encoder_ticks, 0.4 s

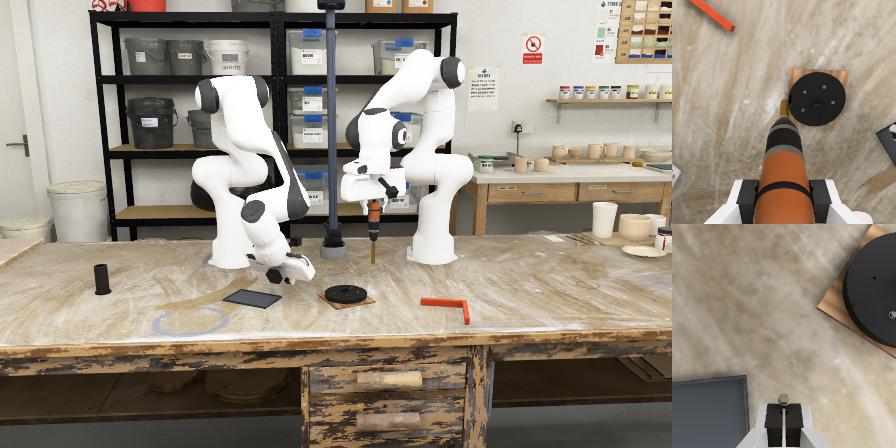R joints 7 22 12 132 28 51 30, 457 -157 72, -45 30 -84, 56 83 0, 2. L joints 18 -11 17 140 4 51 57, 435 93 272, 0 0 -100, 41 -91 0, 32. Camera 2013 -113 618, -97 6 -24, 6 100 0
2131,2303,2182,3551,2364,2627,2394,2,2254,1925,2243,3639,2097,2624,2693,32

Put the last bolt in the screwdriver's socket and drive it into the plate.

2049,2335,2213,3543,2595,2675,2393,0,2265,1986,2271,3582,2077,2621,2747,0
